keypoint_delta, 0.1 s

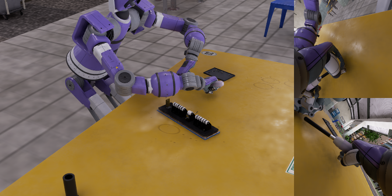R 314 889 1655, 55 83 9, 50 -41 76, 0, tips 35 65 102, 20 40 65, 5 40 65, -10 38 59. L 175 903 1769, 18 95 -24, 79 0 61, 0, tips 18 -40 106, 19 -53 107, 7 -45 63, -11 -43 56. Base. Camera 905, -2 48 88, 100 3 0

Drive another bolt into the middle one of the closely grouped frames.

R500499500499500500499500500t500501500i501506493m500508495r500506496 L500505500t501496498i501504498m500501500r500500500 B500500500
